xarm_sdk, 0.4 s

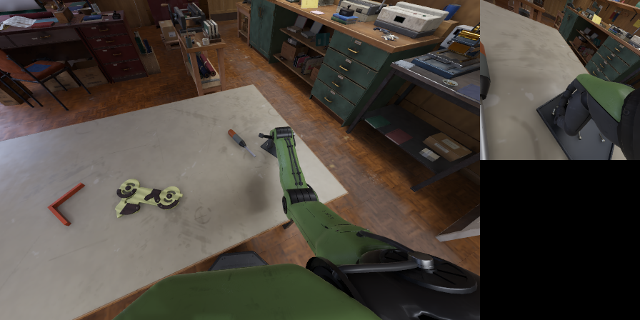R 680 -212 758, 5 13 -99, 94 -34 0, 0, tips 18 41 105, 19 54 107, 7 45 63, -10 43 56. Base. Head -5 54. Camera 123 -7 1412, 59 -5 -81, -9 -100 0
arm.set_servo_cartesian([680.0, -212.4, 757.7, 180.0, -8.0, 70.4])
arm.set_gripper_position(0)
arm.move_thumb(18.1, 40.9, 104.8)
arm.move_index(19.4, 54.1, 106.7)
arm.move_middle(6.7, 44.8, 62.8)
arm.move_ring(-10.2, 42.9, 55.9)
base.move(0.0, 0.0, 0.0)
head.move(-4.9, 53.9)

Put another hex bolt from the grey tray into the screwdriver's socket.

arm.set_servo_cartesian([680.3, -212.1, 791.2, 179.4, -7.6, 70.5])
arm.move_thumb(17.9, 44.0, 103.9)
arm.move_index(19.4, 51.4, 105.2)
arm.move_middle(6.7, 44.9, 62.6)
arm.move_ring(-10.2, 42.9, 55.8)
